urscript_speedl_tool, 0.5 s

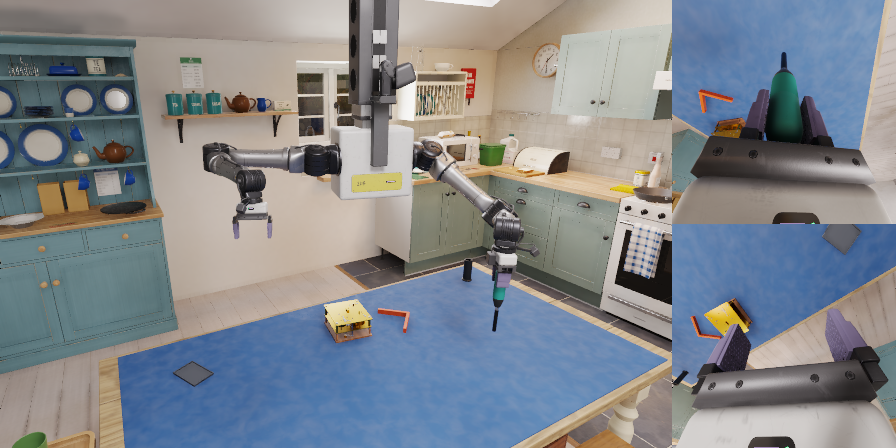R -272 459 1307, 1 99 -17, -100 0 -5, 94. L 517 594 1231, 0 100 0, -7 0 -100, 36. Base. Camera 912, 0 31 95, 100 1 0

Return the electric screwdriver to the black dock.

speedl(in_tool([0.000, 0.000, 0.000, 0.00, 0.00, 0.00]), a=5) # right
rq_move(0) # right
speedl(in_tool([0.000, 0.000, 0.000, 0.00, 0.00, 0.00]), a=5) # left
rq_move(255) # left
set_base([0.028, -0.102, 0.513])
